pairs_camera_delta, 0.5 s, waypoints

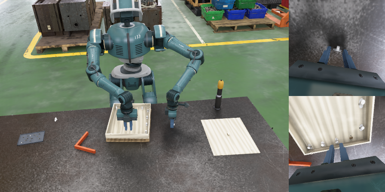R -90 184 1457, 4 84 55, 100 -1 -7, 18. L 173 172 1588, 3 83 55, -11 55 -83, 39. Base. Camera 1035, -4 -83 -55

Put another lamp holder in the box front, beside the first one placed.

L: position x=+0 y=+0 z=+0 grip=-11
